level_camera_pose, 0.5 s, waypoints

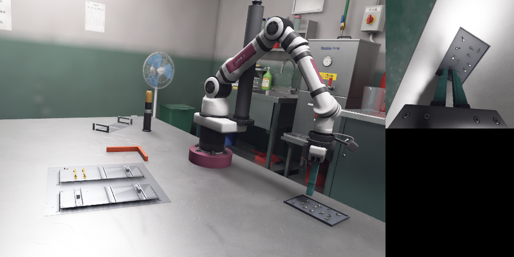R 380 332 805, 0 100 0, -49 0 -87, 10. Camera 376, 2 22 98, 100 -10 0
R595583451500600500451500413010

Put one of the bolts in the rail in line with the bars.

R595591451500600500456500410010
